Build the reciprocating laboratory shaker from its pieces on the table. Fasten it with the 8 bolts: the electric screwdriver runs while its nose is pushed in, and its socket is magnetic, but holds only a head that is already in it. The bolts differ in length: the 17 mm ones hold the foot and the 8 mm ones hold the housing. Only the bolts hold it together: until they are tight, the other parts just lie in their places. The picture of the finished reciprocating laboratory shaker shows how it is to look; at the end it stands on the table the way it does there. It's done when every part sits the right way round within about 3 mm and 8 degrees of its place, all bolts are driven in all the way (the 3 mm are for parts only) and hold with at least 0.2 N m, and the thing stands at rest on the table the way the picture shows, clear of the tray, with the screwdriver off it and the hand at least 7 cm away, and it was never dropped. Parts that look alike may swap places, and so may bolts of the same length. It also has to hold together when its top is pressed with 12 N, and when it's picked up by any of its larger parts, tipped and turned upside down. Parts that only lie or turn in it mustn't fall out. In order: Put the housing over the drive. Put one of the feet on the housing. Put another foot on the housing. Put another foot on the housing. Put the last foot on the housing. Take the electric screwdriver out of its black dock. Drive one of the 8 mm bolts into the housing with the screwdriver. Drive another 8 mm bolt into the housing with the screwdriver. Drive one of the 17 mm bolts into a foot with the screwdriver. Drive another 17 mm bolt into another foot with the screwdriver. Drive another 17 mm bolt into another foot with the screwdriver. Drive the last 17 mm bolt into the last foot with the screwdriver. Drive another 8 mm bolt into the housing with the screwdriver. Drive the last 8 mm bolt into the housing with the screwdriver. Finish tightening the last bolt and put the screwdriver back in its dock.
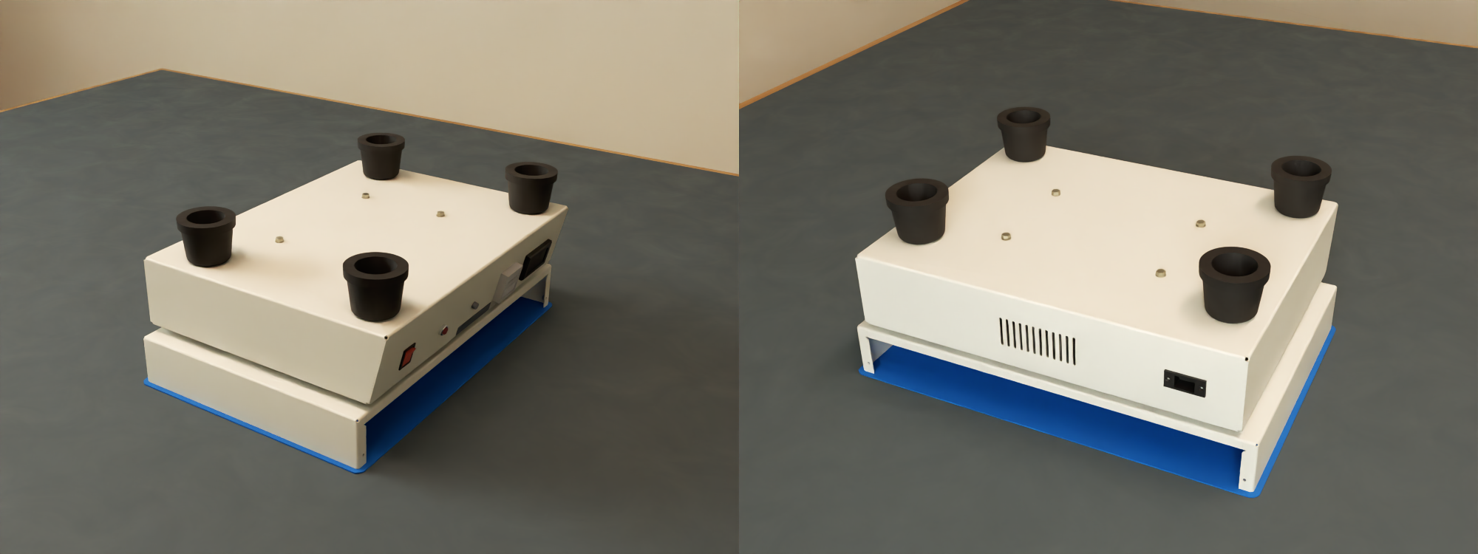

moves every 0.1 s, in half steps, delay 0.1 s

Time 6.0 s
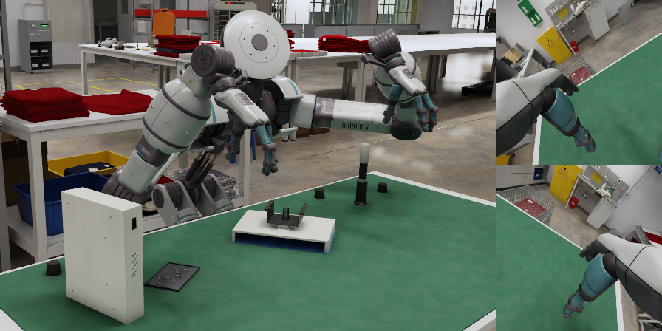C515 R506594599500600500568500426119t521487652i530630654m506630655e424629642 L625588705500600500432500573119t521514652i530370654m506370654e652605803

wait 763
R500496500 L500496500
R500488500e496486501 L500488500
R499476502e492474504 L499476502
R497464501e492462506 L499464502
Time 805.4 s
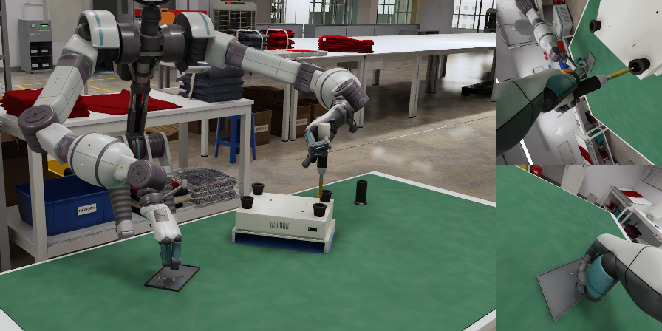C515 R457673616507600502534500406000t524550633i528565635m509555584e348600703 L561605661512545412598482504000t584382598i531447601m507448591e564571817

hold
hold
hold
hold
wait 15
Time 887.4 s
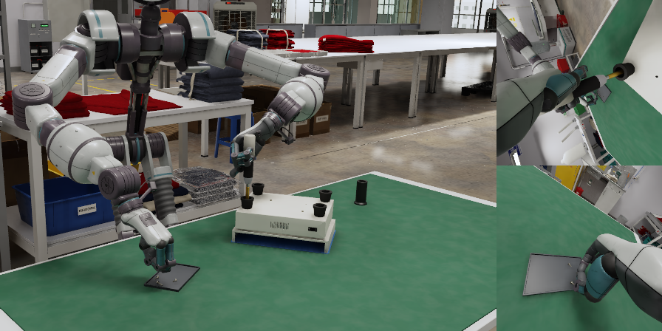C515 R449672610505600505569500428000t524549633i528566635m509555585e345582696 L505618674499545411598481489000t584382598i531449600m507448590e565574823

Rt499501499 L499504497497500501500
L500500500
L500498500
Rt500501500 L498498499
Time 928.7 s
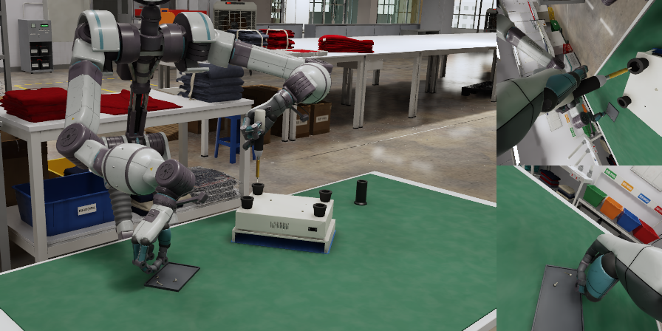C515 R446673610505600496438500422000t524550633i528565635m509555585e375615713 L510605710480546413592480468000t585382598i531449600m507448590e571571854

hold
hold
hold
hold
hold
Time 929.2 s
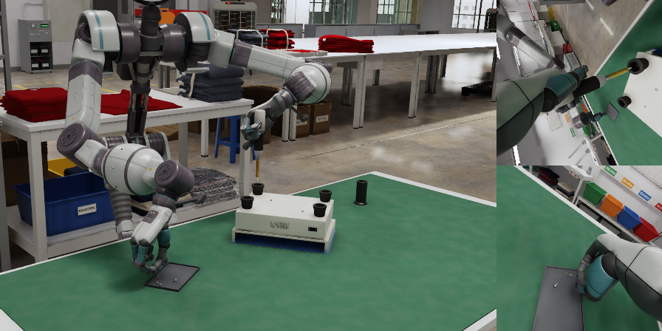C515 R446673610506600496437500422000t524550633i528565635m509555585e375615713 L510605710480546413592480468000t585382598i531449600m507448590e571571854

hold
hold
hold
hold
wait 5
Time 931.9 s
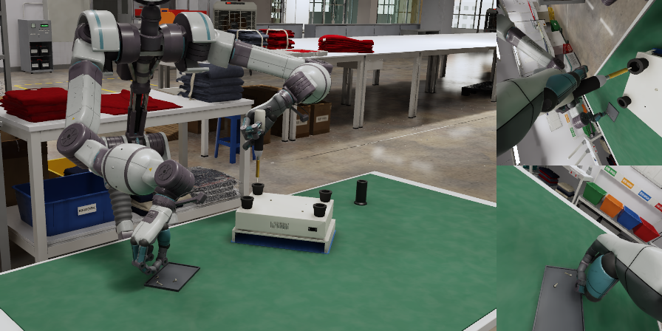C515 R446673610506600496437500422000t524550633i528565635m509555585e375615713 L510605710480546413592480468000t585382598i531449600m507448590e571571854

hold
hold
hold
hold
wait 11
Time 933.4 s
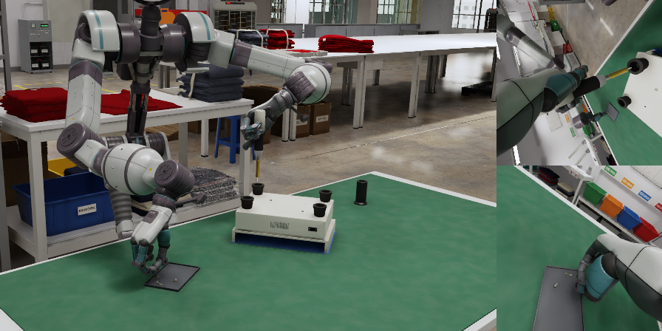C515 R446673610506600496437500422000t524550633i528565635m509555585e375615713 L510605710480546413592480468000t585382598i531449600m507448590e571571854

hold
hold
hold
hold
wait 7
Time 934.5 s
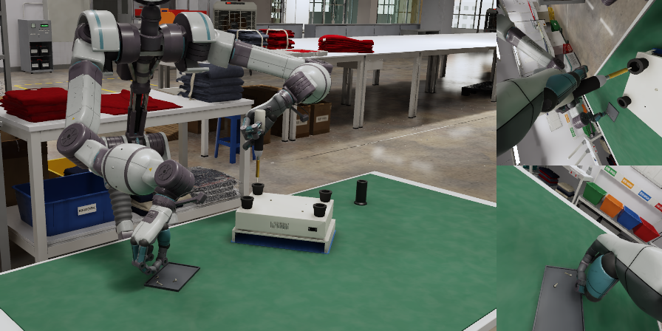C515 R446673610506600496437500422000t524550633i528565635m509555585e375615713 L510605710480546413592480468000t585382598i531449600m507448590e571571854

hold
hold
hold
hold
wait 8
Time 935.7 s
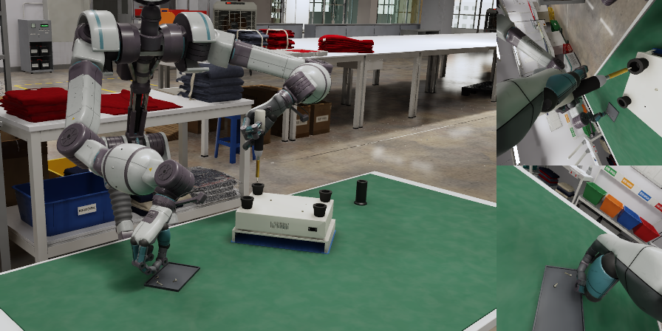C515 R446673610506600496437500422000t524550633i528565635m509555585e375615713 L510605710480546413592480468000t585382598i531449600m507448590e571571854

hold
hold
hold
hold
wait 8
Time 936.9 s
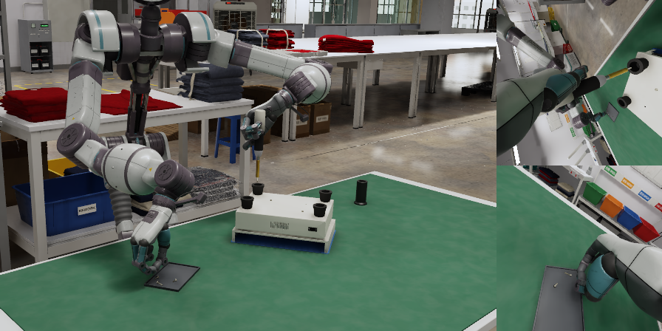C515 R446673610506600496437500422000t524550633i528565635m509555585e375615713 L510605710480546413592480468000t585382598i531449600m507448590e571571854

hold
hold
hold
hold
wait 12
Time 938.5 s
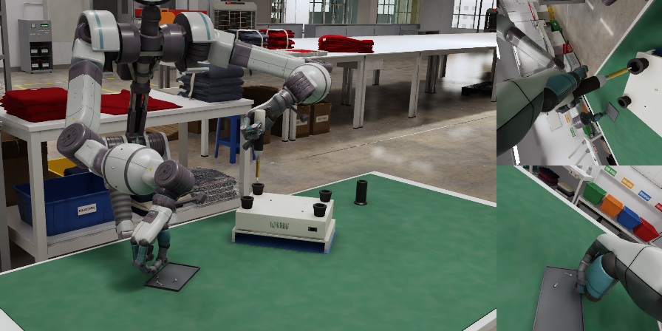C515 R446673610506600496437500422000t524550633i528565635m509555585e375615713 L510605710480546413592480468000t585382598i531449600m507448590e571571854

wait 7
L500502500
L502506501
L504512501e501498503
L504518501
L504522501
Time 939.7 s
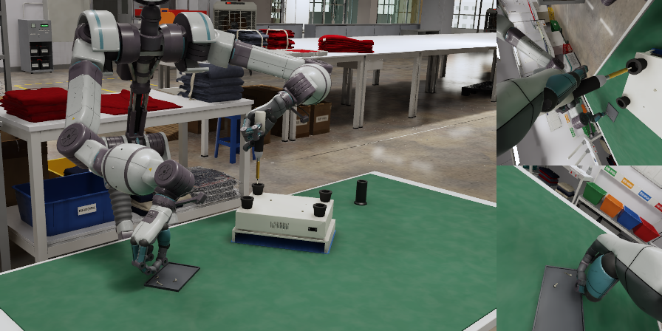C515 R446673610506600496437500422000t524550633i528565635m509555585e375615713 L510608710480546413592480468000t585382598i531449600m507448590e571571854

L502526501
L502520501
L499514502
L499506502
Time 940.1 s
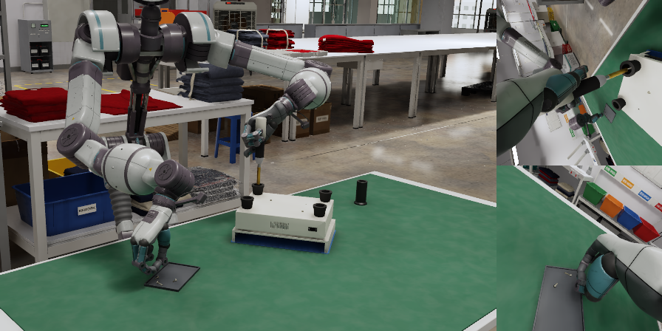C515 R446673610506600496437500422000t524550633i528565635m509555585e375615713 L511612710480546413592480468000t585382598i531449600m507448590e571573854

L499504502
L500504500
L500504500
hold
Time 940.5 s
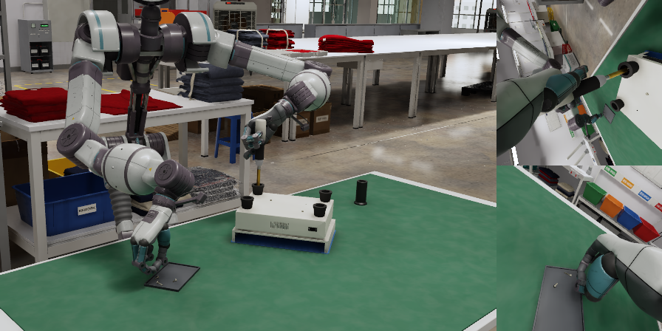C515 R446673610506600496437500422000t524550633i528565635m509555585e375615713 L511613710480546413592480468000t585382598i531449600m507448590e570574854

L499502502
hold
hold
hold
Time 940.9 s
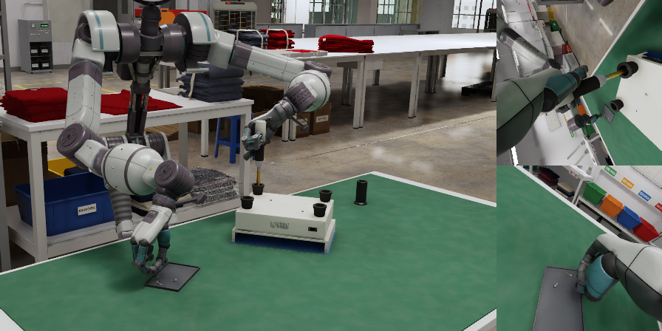C515 R446673610506600496437500422000t524550633i528565635m509555585e375615713 L511614710480546413592480468000t585382598i531449600m507448590e570574854

hold
hold
hold
hold
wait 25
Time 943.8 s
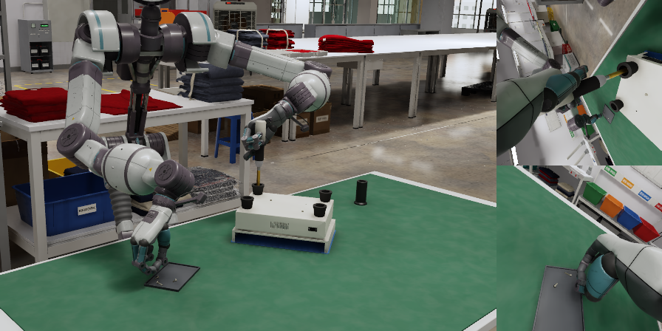C515 R446673610506600496437500422000t524550633i528565635m509555585e375615713 L511614710480546413592480468000t585382598i531449600m507448590e570574854

hold
Rt500501499i500499499
R503502499t501498500i500502500m500500502 L500500500
R508506496500502500500t500494500i499507500m500499506 L498500499
R513510492t500493500i499508500m500500506 L498502499
R514514490499504502500m500499504 L498502499
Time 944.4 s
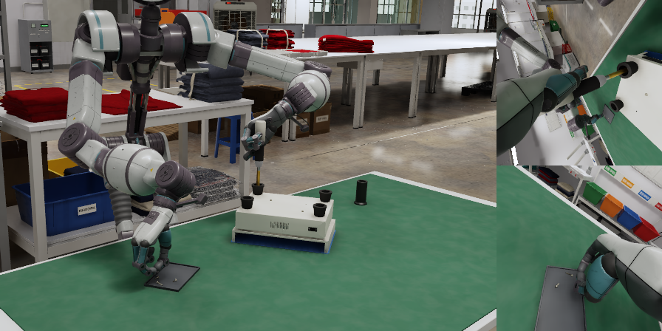C515 R447674609506600496437500423000t524545633i527571635m509554590e377615713 L510614710480546413592480468000t585382598i531449600m507448590e570574854

R511516493t500497500m499500503 L501504498
R506516496 L501504498
R501516496 L500504500
R501514498 L498504499500500500500e500496500
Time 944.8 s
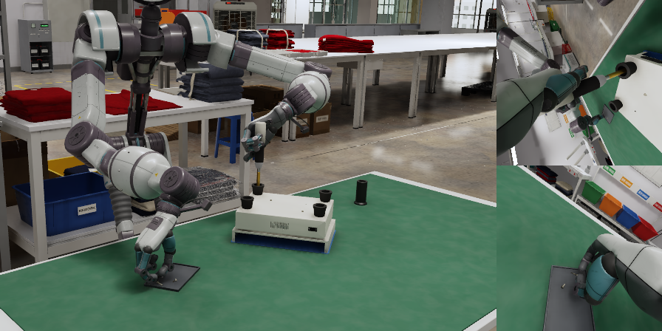C515 R449677608505600496436500423001t524543633i527574635m508554593e381614713 L511615709480546414592480468000t585382598i531449600m507448590e570575854

R500510500 L500506500
R501506503500504500500 L500508500498500499500
R503506505500510500500 L500512500
R505504504500520500500 L501512498497500501500
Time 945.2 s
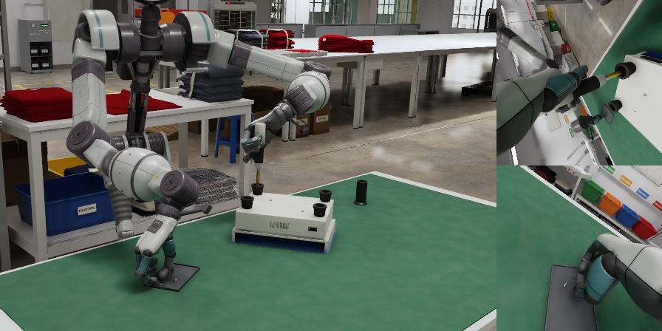C515 R449679608505600495433500425001t524543633i527574635m508554593e383614714 L510616710480546413592479468000t584382598i531449600m507448590e570574854

R505504504500530500500
R509504505500536500500 L501510498
R509502505500538500500
R511500504500536500500
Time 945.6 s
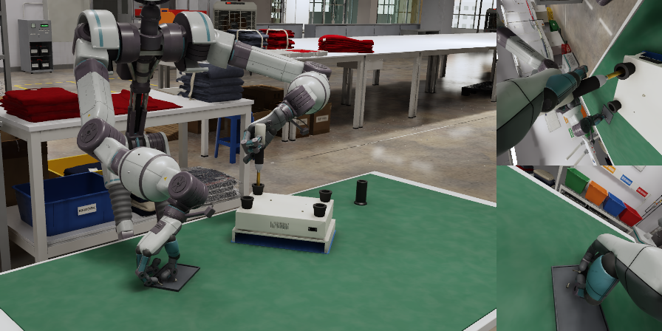C515 R450680609504600494416501446001t524543633i527574635m508554593e394610714 L511617710480546414592479468000t584382598i531449599m507448590e570575854

R509500503499532502500
R508498503499526502500
L499506497
R502500501502506501500
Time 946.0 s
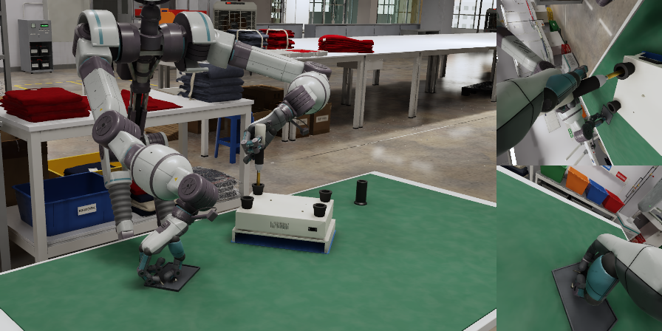C515 R451679610503600493409500458001t524543633i527574635m508554593e404604714 L511617709480546414592480468000t584382598i531449599m507448590e570575854

L499506497
R501498498
R501496498 L500508500
R500490500499498502500t500501500
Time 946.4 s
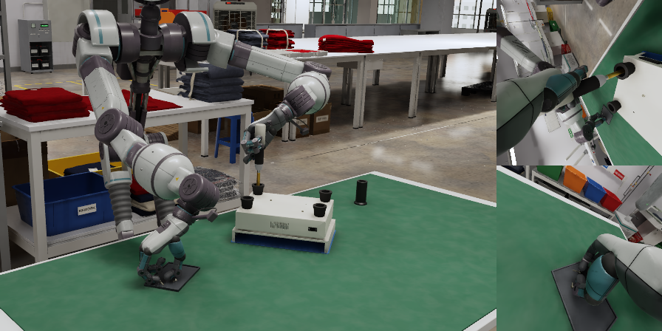C515 R451679610503600494409500459001t524543633i527574635m508554593e405603714 L511617710480546414592479468000t584382598i531449599m507448590e570575854

R499484504500496500500t500503499i500498499m500500498
R496480507500492500500m501500496
R490478509500490500500 L497508497
R490480509500488500500m500500496
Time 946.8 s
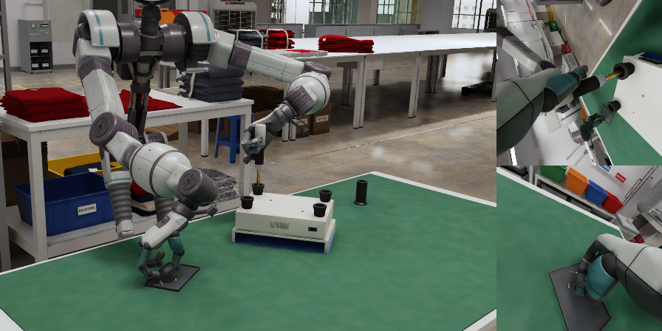C515 R450675611503600494411500455000t524545632i527572634m509554590e398608714 L510617710480546414592479468000t584382598i531449599m507448590e570575854

R490484509500490500500m500500496e455520495 L499508496
R494490506
Rt500499501i500501501m500499504 L501508496
R501500498503498499500m500500507
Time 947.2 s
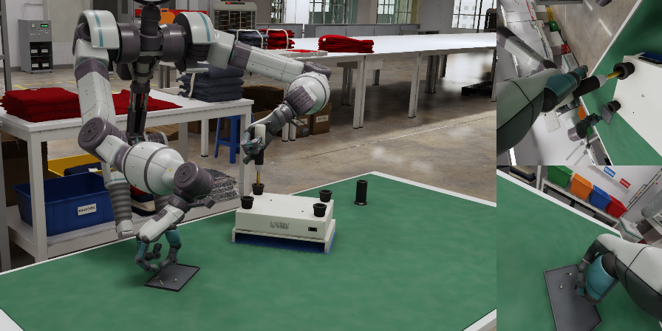C515 R449673613503600493413499451000t524546632i527572634m509554587e392610713 L511617709480546414592479468000t584382598i531449599m507448590e570575853

L500506500
R500500500500500500500m500501502
R500500500m500501501 L498508499
hold
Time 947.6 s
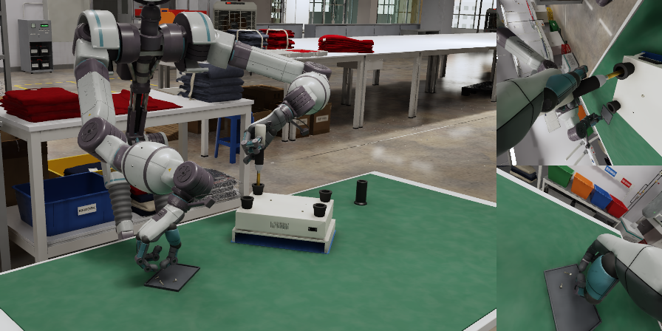C515 R449673613503600494413500450000t524545633i527573635m509554593e391610713 L511617710480546414592479468000t584382598i531449599m507448590e570575854

hold
hold
hold
hold
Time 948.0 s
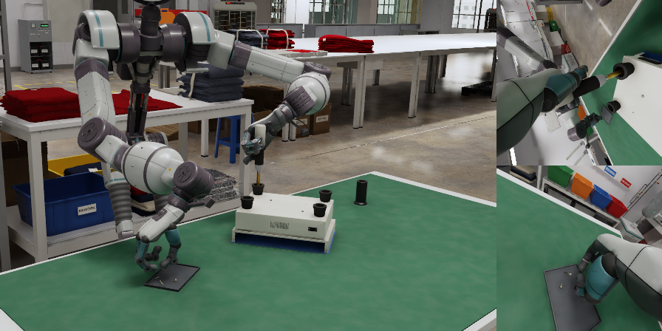C515 R449673613503600494413500450000t524545633i527573635m509555593e391610713 L511617710480546414592479468000t584382598i531449599m507448590e570575854

hold
hold
hold
hold
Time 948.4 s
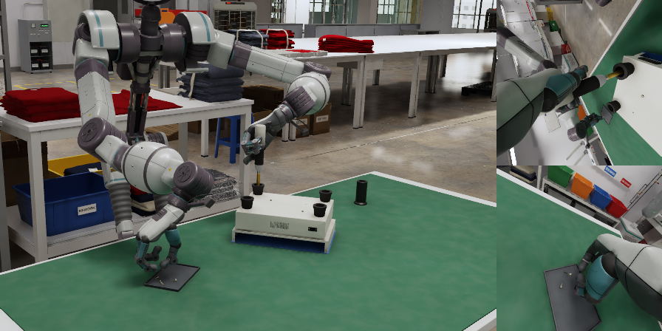C515 R449673613503600494413500450000t524545633i527573635m509555593e391610713 L511617710480546414592479468000t584382598i531449599m507448590e570575854

L501508498
hold
hold
hold
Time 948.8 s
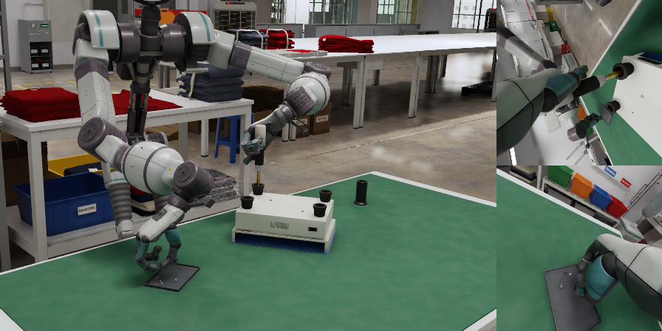C515 R449672613503600494413500450000t524545633i527573635m509555593e391610713 L511618710480546414592480468000t584382598i531449599m507448590e570575854

L498508499
hold
hold
hold
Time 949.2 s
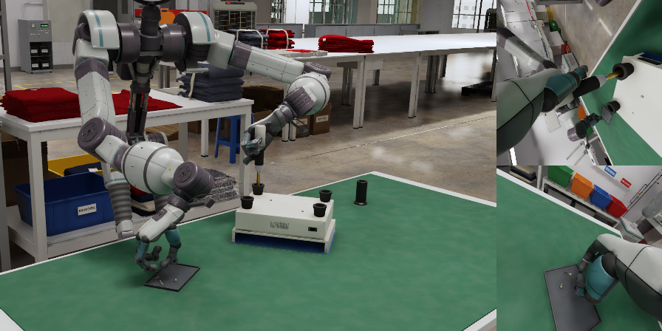C515 R449673613503600494413500450000t524545633i527573635m509555593e391610713 L511618710480546414592479468000t584382598i531449599m507448590e570575854

L499508497
hold
hold
hold
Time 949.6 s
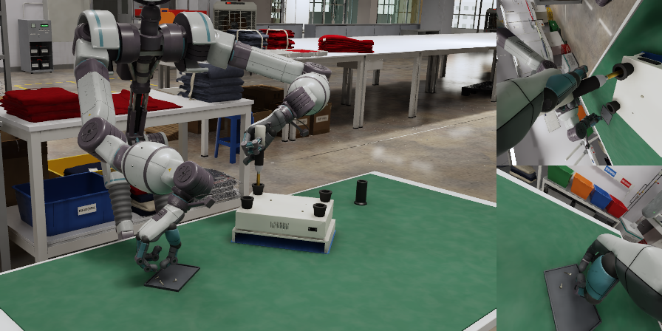C515 R449673613503600494413500450000t524545633i527573635m509555593e391610713 L511618710480546414592479468000t584382598i531449599m507448590e570575854

hold
hold
L499508497
hold
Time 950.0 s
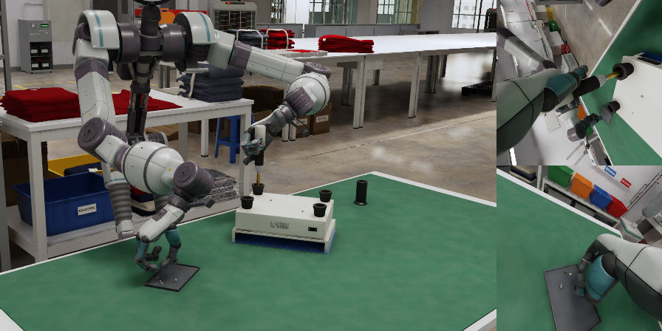C515 R449672613503600494413500450000t524545633i527573635m509555593e391610713 L511618710480546414592479468000t584382598i531449599m507448590e570575854

hold
hold
hold
hold
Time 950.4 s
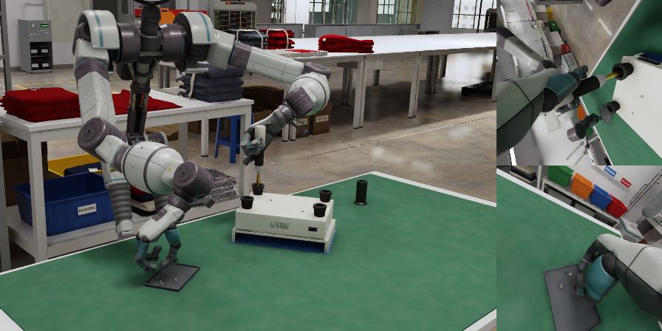C515 R449673613503600494413500450000t524545633i527573635m509555593e391610713 L511618709480546414592479468000t584382598i531449599m507448590e570575854

hold
hold
hold
hold
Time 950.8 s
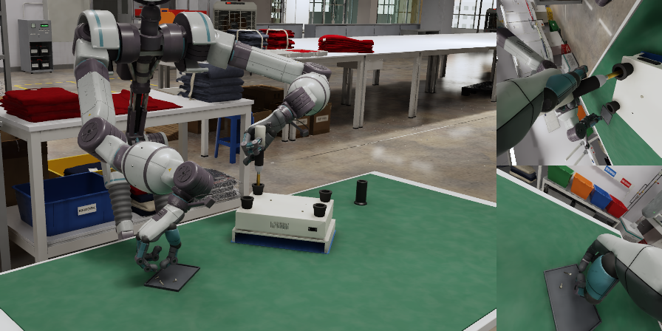C515 R449672613503600494413500450000t524545633i527573635m509555593e391610713 L511618709480546414592479468000t584382598i531449599m507448590e570575854

hold
hold
hold
L499504497
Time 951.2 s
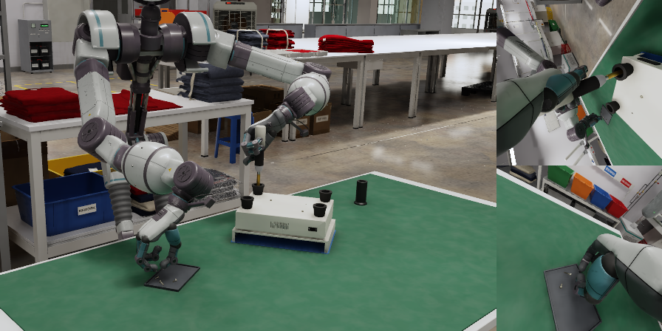C515 R449672613503600494413500450000t524545633i527573635m509555593e391610713 L511618710481546413593479468000t584382598i531450599m507449590e570575854

L499500497
L498496499497500501500
L498496499
L498498499
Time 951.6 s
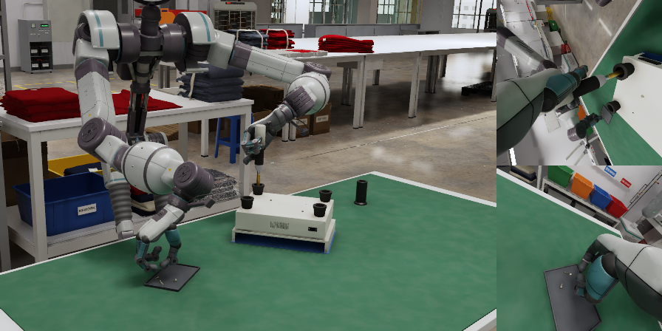C515 R449673613503600494413500450000t524545633i527573635m509555593e391610713 L510617710480546414592479468000t585382598i531449599m507449590e570575854

L500498500
hold
hold
hold
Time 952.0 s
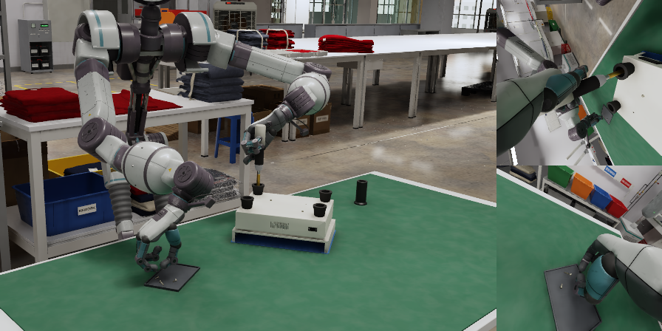C515 R449672613503600494413500450000t524545633i527573635m509555593e391610713 L511617710480546413593479468000t585382598i531449599m507448590e570575854

L498498499500500500500
hold
hold
hold
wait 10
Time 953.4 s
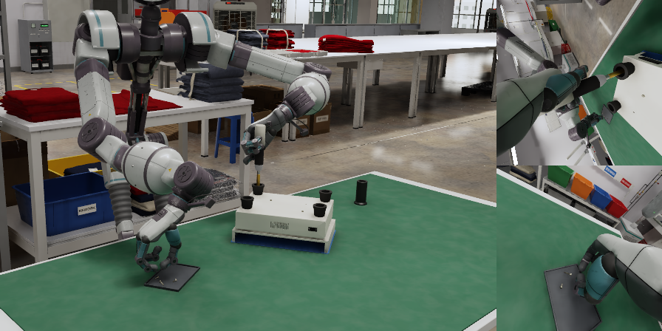C515 R449673613503600494413500450000t524545633i527573635m509555593e391610713 L510617710480545413592479468000t585382598i531449599m507448590e570575854

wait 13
L501502498
L501504498498500499500
L498508499
L498510499496500499500
L499510497e499502504
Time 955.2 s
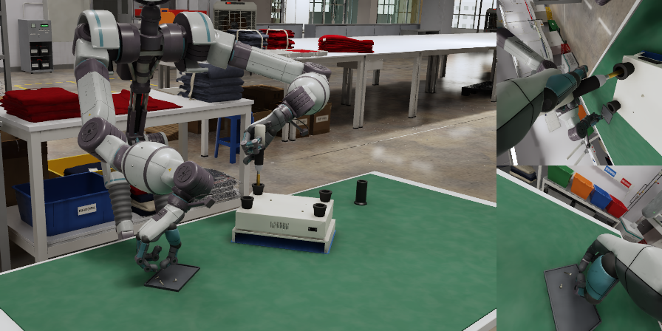C515 R449673613503600494413500450000t524545633i527573635m509555593e391610713 L510618710481545413592478468000t585382598i531449599m507448590e570576854

L501510498
hold
hold
hold
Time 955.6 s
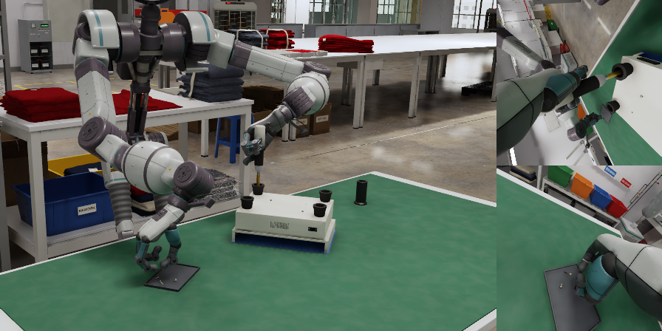C515 R449673613503600494413500450000t524545633i527573635m509555593e392610714 L510618710481546413592478468000t584382597i531449599m507449590e570575854

hold
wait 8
L499502497
L498498499497500501500
L500498500
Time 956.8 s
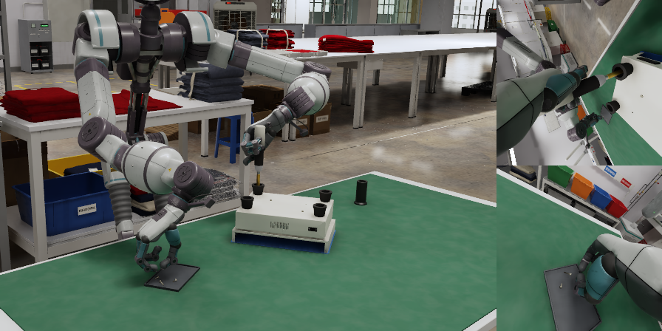C515 R449673613503600494413500450000t524545633i527573635m509555593e392610713 L510617710481546413592478468000t584382597i531449599m507449590e570575854

L500498500
hold
hold
hold
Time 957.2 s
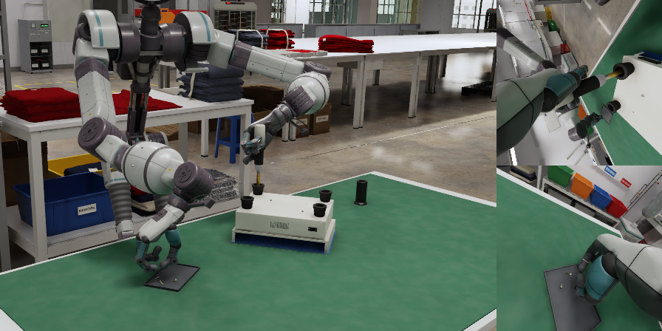C515 R449673613503600494413500450000t524545633i527573635m509555593e392610713 L510617710481545413592478468000t585382597i531449599m507448590e570575854

hold
hold
hold
hold
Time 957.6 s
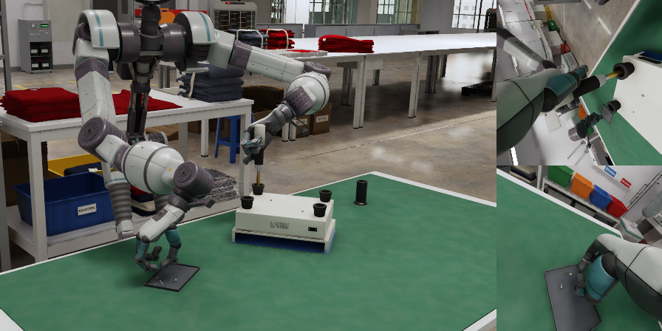C515 R449673613503600494413500450000t524545633i527573635m509555593e392610713 L510617710481545413592478468000t585382597i531449599m507448590e570575855

hold
hold
hold
hold
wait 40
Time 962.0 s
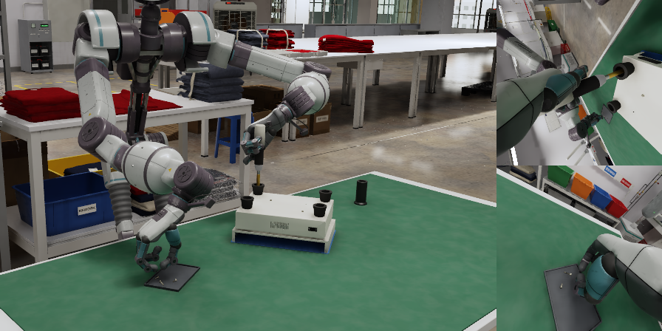C515 R449673613503600494413500450000t524545633i527573635m509555593e392610713 L510617710481545413592478468000t585382597i531449599m507448590e570575855

hold
hold
hold
hold
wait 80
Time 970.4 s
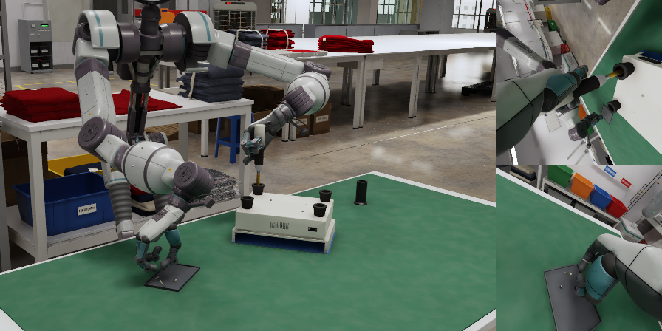C515 R449673613503600494413500450000t524545633i527573635m509555593e392610713 L510617710481545413592478468000t585382597i531449599m507448590e570575855

hold
R501504496500498500500
R503508491500496500500
R508512484500492500500
R511514479500490500500
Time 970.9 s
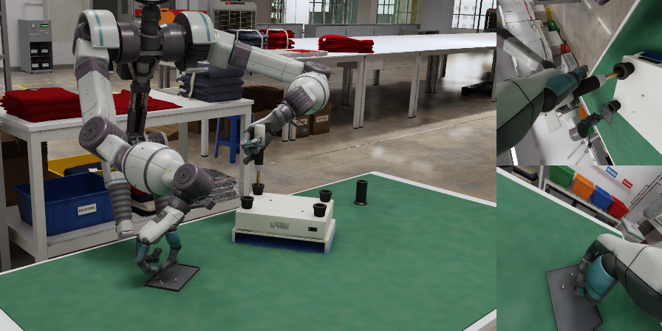C515 R450674611503600494415500448000t524545633i527573635m509555593e393609713 L510617710481545413592478468000t585382597i531449599m507448590e570575855

R511516479500492500500
R510514484500494500500
R505516491498496499500
R499516496
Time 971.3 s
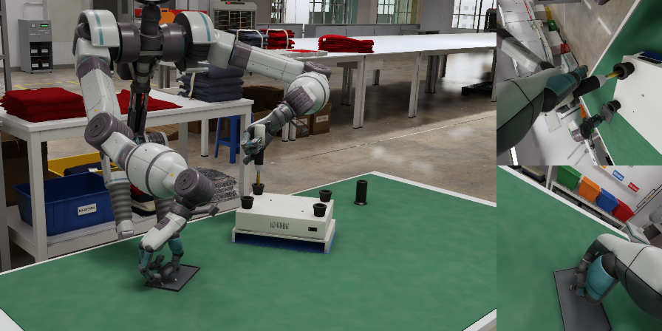C515 R452678608504600494417500444000t524545633i527573635m509555593e397606713 L510617710481545413592478468000t585382597i531449599m507448590e570575855

R498514499
R499510502
R502508501
R502508501
